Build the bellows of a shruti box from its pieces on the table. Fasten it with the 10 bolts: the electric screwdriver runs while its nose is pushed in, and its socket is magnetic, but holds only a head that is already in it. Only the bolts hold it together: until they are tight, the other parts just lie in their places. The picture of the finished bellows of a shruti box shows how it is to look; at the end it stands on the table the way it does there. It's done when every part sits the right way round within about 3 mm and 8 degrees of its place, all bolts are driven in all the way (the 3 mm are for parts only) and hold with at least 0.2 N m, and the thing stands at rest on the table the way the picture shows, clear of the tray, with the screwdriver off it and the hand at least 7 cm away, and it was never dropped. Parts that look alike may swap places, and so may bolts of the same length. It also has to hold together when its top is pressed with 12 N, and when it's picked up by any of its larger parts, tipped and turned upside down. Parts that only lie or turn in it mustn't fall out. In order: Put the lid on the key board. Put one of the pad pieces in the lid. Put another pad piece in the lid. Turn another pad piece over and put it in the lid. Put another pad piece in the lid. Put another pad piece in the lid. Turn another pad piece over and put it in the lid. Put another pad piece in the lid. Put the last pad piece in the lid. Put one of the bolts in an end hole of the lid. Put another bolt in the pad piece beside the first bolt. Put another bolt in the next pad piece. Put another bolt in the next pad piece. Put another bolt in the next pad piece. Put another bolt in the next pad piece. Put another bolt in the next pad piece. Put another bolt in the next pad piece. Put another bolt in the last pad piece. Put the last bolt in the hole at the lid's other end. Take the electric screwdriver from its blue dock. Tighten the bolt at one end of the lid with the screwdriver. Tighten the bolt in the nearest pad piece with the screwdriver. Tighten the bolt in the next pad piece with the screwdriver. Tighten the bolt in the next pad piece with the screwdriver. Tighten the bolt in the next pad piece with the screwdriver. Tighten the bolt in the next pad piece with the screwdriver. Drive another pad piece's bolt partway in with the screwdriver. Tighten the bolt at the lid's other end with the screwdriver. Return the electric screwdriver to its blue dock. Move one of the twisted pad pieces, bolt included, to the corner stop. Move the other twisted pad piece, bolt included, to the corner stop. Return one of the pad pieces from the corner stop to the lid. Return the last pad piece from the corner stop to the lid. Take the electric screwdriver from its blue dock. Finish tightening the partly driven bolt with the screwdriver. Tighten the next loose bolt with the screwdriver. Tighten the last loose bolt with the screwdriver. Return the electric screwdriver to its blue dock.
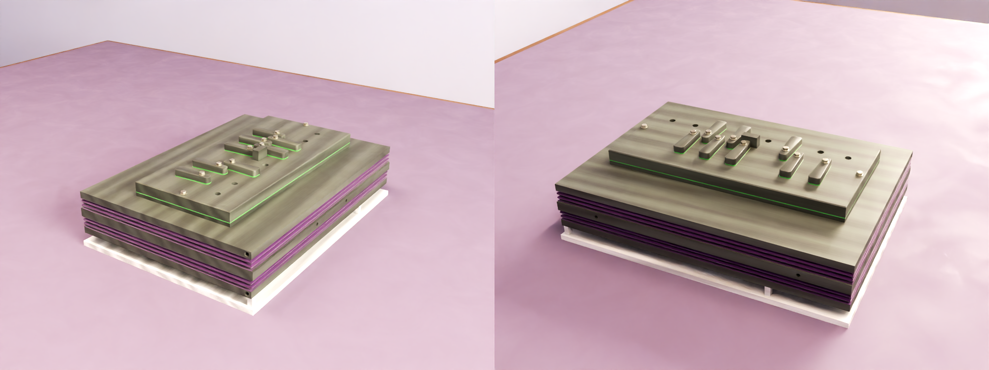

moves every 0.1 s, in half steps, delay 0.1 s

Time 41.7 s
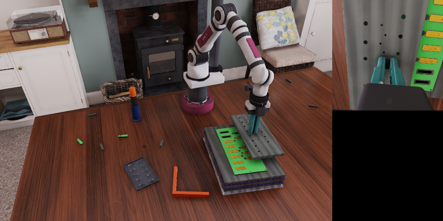C536 R575685452500600501401500487007

R449504470
R448504468
R455508471
R462512478
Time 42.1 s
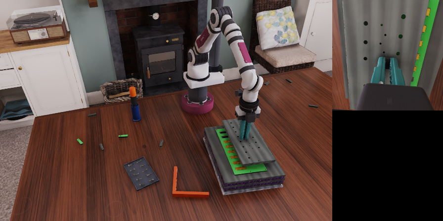C536 R566687446501600501401501487007

R473514484
R482516491
R491514497
R496512499
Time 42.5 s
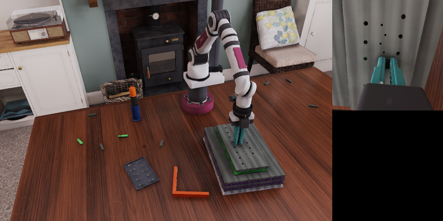C536 R561691444500600500401500488007

R498510500
R500508500
R500506500
R500504500
